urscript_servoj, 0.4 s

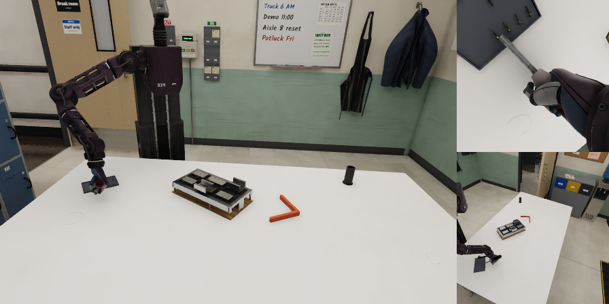R joints 14 70 -59 96 38 -40 -54, 358 -412 39, 33 -65 -68, 10 74 -66, 0, tips 31 55 86, 16 29 61, 5 27 61, -7 23 58, -18 23 58. Torso joints 772. Base. Camera 1461 -366 671, -81 43 -41, 46 89 2
servoj([0.2509, 1.2137, -1.0266, 1.6767, 0.6708, -0.6953, -0.9360])
rq_move(255)
set_thumb([0.031, 0.055, 0.086])
set_index([0.016, 0.029, 0.061])
set_middle([0.005, 0.027, 0.061])
set_ring([-0.007, 0.023, 0.058])
set_little([-0.018, 0.023, 0.058])
set_torso([0.772])
set_base([0.000, 0.000, 0.0000])

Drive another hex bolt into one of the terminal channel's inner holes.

servoj([0.2512, 1.2022, -1.0300, 1.6564, 0.6759, -0.6867, -0.9476])
set_thumb([0.028, 0.058, 0.083])
set_index([0.018, 0.038, 0.044])
set_middle([0.004, 0.036, 0.047])
set_ring([-0.009, 0.036, 0.046])
set_little([-0.019, 0.034, 0.037])
set_base([0.000, 0.000, 0.0002])
